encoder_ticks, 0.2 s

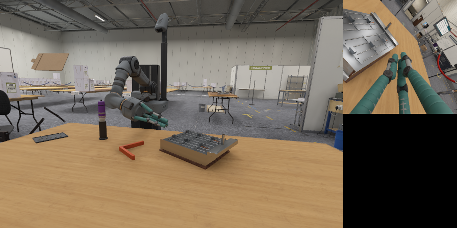R joints -47 53 54 96 66 85 -83, 645 345 915, 27 93 -26, 7 25 96, 10. Torso joints 658. Base. Camera 1298 496 1086, -96 -18 -19, -19 98 2
1515,2652,2661,3139,2794,3018,1101,10,658,0,0,2048

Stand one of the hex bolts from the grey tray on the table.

1441,2696,2628,3236,2840,3008,1038,9,658,0,0,2048
